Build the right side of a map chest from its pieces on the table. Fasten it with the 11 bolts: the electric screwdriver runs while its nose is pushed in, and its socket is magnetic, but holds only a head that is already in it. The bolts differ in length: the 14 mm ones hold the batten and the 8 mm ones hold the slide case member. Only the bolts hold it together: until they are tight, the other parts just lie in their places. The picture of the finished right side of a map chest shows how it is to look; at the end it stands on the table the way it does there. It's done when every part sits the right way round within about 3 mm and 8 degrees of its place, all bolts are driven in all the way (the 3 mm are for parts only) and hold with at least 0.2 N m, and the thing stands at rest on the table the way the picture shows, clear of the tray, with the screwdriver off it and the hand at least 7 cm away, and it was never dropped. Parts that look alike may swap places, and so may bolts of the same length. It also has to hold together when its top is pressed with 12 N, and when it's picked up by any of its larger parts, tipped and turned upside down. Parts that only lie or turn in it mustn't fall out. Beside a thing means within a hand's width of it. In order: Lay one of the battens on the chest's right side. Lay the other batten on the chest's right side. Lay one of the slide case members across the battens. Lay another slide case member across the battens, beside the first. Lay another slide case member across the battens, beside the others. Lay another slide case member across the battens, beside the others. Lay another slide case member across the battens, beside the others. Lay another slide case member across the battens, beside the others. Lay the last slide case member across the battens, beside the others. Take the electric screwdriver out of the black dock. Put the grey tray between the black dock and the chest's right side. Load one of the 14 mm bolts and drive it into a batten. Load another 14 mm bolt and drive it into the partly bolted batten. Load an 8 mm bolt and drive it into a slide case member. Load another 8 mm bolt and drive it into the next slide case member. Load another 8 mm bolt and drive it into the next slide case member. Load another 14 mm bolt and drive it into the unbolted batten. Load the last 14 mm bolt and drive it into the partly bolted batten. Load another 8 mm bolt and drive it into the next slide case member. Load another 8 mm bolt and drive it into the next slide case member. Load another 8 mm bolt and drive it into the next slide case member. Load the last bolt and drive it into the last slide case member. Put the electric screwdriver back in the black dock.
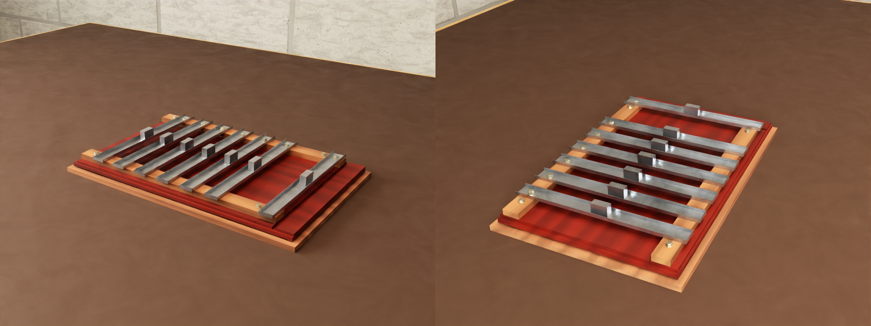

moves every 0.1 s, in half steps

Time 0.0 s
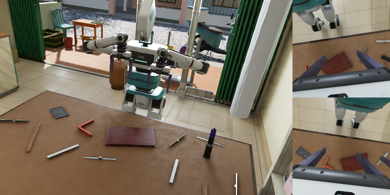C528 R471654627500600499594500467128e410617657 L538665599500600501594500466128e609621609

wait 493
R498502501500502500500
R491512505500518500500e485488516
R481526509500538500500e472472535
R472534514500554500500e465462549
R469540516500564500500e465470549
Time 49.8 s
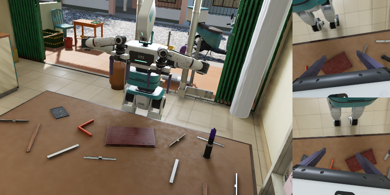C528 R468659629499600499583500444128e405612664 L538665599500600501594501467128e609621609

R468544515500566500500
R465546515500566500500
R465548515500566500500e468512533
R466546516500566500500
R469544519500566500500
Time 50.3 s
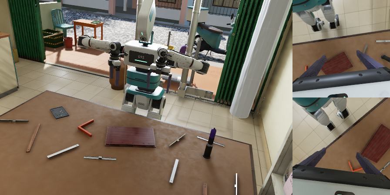C528 R459672633499600499533500406128e396613673 L538665599500600501594501466128e609621609

R469544519500568500500
R469542516500568500500
R466542516500566500500
R466544516500566500500
R465546515500566500500
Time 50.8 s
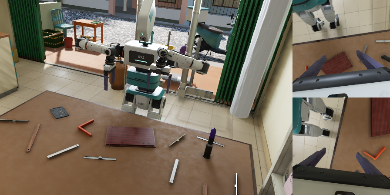C528 R450684638499600500470499405128e390618682 L538665599500600501594501466128e609621609

R466546513500566500500
R468544515500566500500
R468544515500566500500
R466542516500562500500
R474534512500550500500
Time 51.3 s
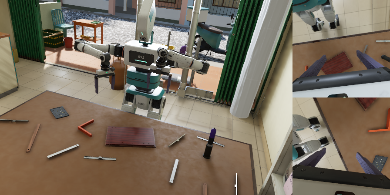C528 R442695642499600500423500436128e384625691 L538665599500600501594501467128e609621609

R481526509500538500500
R490514504500522500500
hold
hold
hold
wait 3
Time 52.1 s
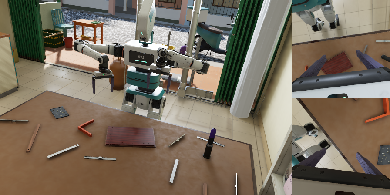C528 R438700643500600500410500456128e383627694 L538665599500600501594500466128e609621609

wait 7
L497502497498500501500
L492506494498502504500
L485508489498506507500
L480512483495508510500
L473514478493510514500
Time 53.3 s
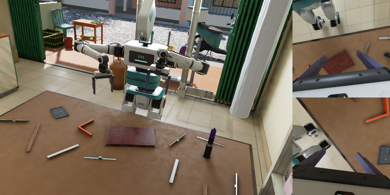C528 R438700643500600500410500456128e383627694 L535667597495600498593504463128e609622609

L468516472490512516500e508508503
L461518465487514519500
L457518460484518522500
L456518456481520521500e512516505
L454516450477522522500
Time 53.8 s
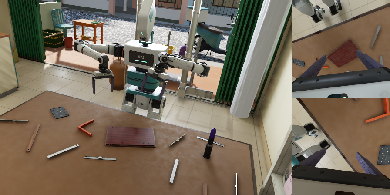C528 R438700643500600500410500456128e383627694 L524672587476597489584515448128e611626610

L451512444473524524500
L452508441468526525500e518520508
L450504440463530524500
L452500441457532524500
L455494442453534522500
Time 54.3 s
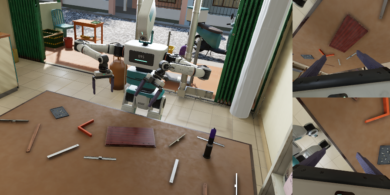C528 R438700643500600500410500456128e383626694 L511674571451582471564511424128e615632612

L458486446448536519500e522520516
L461482452442536519500
L464476462437538515500
L469470471432538514500
L473464481430536513500
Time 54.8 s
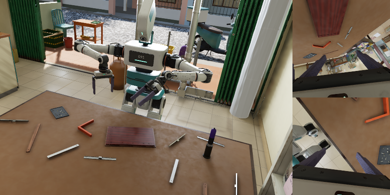C528 R438700643500600500410500456128e383627694 L500669560427551455534470411128e620638616

L481458490427532513500
L487454498431524512500
L496452501441518511500
L497448505440518507500
L496440514421524500500
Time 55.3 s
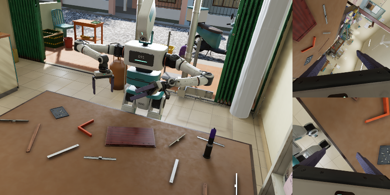C528 R438700643500600500410500456128e383627694 L497656559412514454520423439128e625645621

L490434535396532490500
L484434561379538483500
L475438590371544482500
L467446621368550485500e488486486
L467462648368558488500
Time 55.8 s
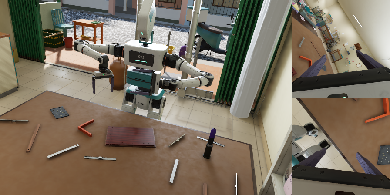C528 R438700643500600500410500456128e383626694 L492639579401492491504410542128e625645621

L476484661367564491500e478470474
L493512657372566492500
L514540639377568490500e476460476
L533562609386568488500e476452478
L550574576395568485500
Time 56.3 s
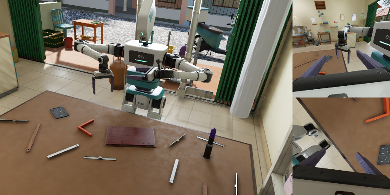C528 R438700643500600500410500456128e383626694 L492645617415526545547500588128e619636615

L562580544402568485500e476454484
L570578513411564480500
L576564490419560477500e479454491
L579552472428556475500
L578540459437552473500e483458496
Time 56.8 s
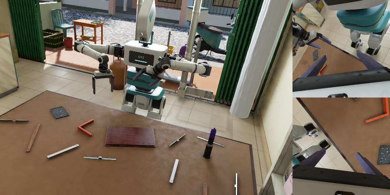C528 R438700643500600500410500456128e383627694 L512664620453578542588539526128e614625612

L573526450444546472500
L569514448452540473500e486462499
L563504451459534472500
L556496454465528475500
L547492459473522478500
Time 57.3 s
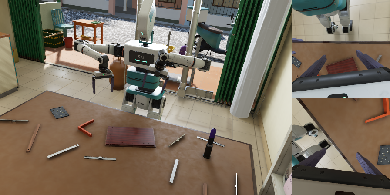C528 R438700643500600500410500456128e383626694 L530667606487598514596516478128e612616612

L538488467479516481500e493478504
L529490472483512486500
L520492483488510489500
L511496491
L505498496497502497500
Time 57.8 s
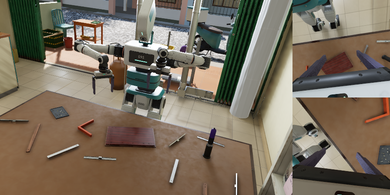C528 R438700643500600500410500456128e383627694 L537665600499600501594501466128e611613613

L502500499499500498500
hold
hold
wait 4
R502498499500498500500
R510488496500482500500
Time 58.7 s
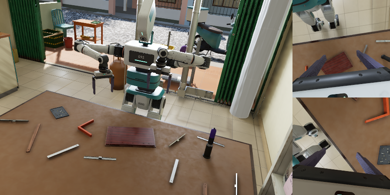C528 R438700643500600500410500456128e383627694 L538665599500600501594500466128e610613613

R519474491498462501500
R526464488498446501500e513476473
R532458485500438500500
R534454484502434499500
R534454484500434500500
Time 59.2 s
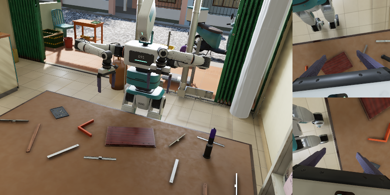C528 R446690640500600500443499418128e387622686 L538665599500600501594500466128e610612613

R534454487500434500500
R534454487500434500500
R534454484500434500500e523476469
R532456482500434500500
R534456481500432500500
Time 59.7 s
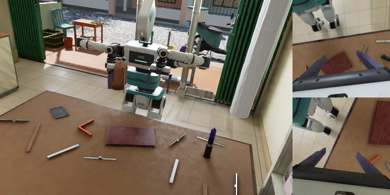C528 R455677636499600499503499400128e393616677 L538665599500600501594500466128e610613613

R532456482500432500500
R532456482500434500500
R534456484500434500500
R534458484500434500500e530482471
R534458484500434500500
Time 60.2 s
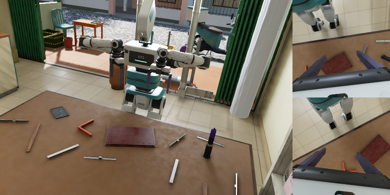C528 R464665631500600499563500422128e401612668 L538665599500600500594500466128e610613613

R532458482500436500500
R531460487500438500500e531470484
R526468491500448500500
R519474491499462498500e519480491
R509486495500478500500
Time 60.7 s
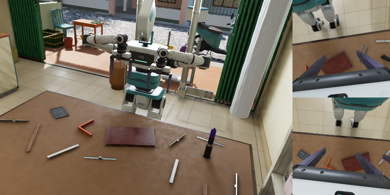C528 R471655627500600500593500464128e408606663 L538665599500600500594500466128e610613613

hold
hold
R500500500
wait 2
L497500500 B500500497
R497500503499502498500 L493500498500502500500 B500500491
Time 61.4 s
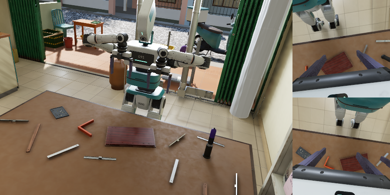C528 R471654627500600500594500466128e409606663 L537665599500600501594501466128e610612612

R490500506499504498500 L485500497500504500500 B500500483
R482500510500506500500 L479498497500506500500 B500500475
R481500511500506500500 L475498498500506500500 B500500467
R482500513500506500500 L473500497500506500500 B500500460
R482500513500506500500 L475502498500506500500 B500500454
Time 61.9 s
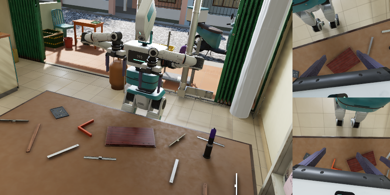C528 R459654636500600499588500452128e401606679 L520665598500600501588501452128e594611601

R485500513500506500500 L476500500500506500500 B500500447
R486500515500506500500 L477500501500506500500 B500500441
R488500513502506499500 L479500503500506500500 B500500436
R489500512502506499500 L481500503 B500500432
R491500511 L484500503498504501500e486490502 B500500428
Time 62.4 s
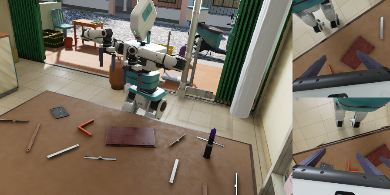C528 R441654655500600499571499429128e396607711 L489665601500600501571501429128e561611586

R494500511501504502500 L485500505498504501500 B500500424
R494500511 L487498506500504500500 B500500421
R495500510500502500500 L488500505500504500500 B500500420
R497500508500502500500 L493500504 B500500419
R500500506500502500500 L495500504 B500500418
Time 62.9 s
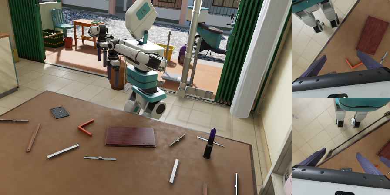C528 R428655683500600499544500410128e402607750 L456665617501600501543500410128e520609580

B500500418
B500500419
L502500499 B500500421
R500500497 L503500497 B500500424
R499500493500498500500 L506500495 B500500427
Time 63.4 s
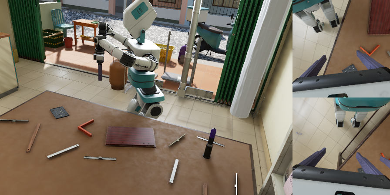C528 R425654712500600499514499401128e421607784 L431665640501600500514500401128e481609586

R499500490 L506500492500498500500 B500500431
R499500490500496500500 L506500489500496500500 B500500435
R499500487 L508500488500496500500 B500500441
R498500486500496500500 L508500485500496500500 B500500447
R497500484501494502500 L508500482501494502500 B500500453
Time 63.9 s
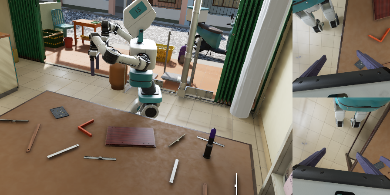C528 R428655731499600499493499400128e440607802 L419665660501600500493500400128e456610595

R497500484500494500500 L508500482501494502500 B500500459
R496498483500496500500 L510500481500496500500 B500500466
R494500481500494500500 L510500478499494498500 B500500473
R494500478500492500500 L510500475500494500500 B500500481
R494500478500494500500 L510500475500494500500 B500500489
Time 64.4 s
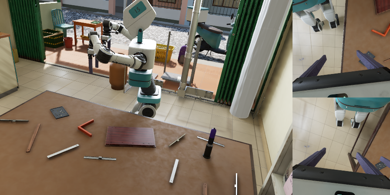C528 R430654737499600500487499401128e449607806 L416665666500600500486500401128e446611598

R493500477500494500500 L510500475500492500500
R493500480500494500500e494492481 L510500478500494500500
R495500485500494500500 L507500483500496500500
R498498491 L505500490
L503500497500498500500
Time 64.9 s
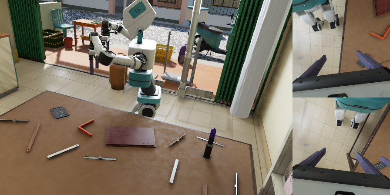C528 R429654733500600500491500400128e448606803 L418665662500600501490501400128e449613595

L500500500
hold
hold
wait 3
B502500500
B511500499
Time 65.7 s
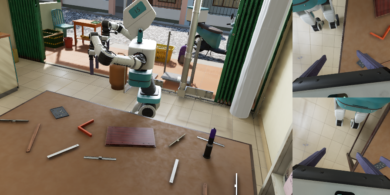C528 R429654733500600500491500400128e448606803 L418665662500600501491501400128e449613595

R498500501 L498500501 B524500498
R495502504 L494502502 B538500496
L493502504 B549500495
R498502504500502500500 L495502504500502500500 B556500495
B559500495
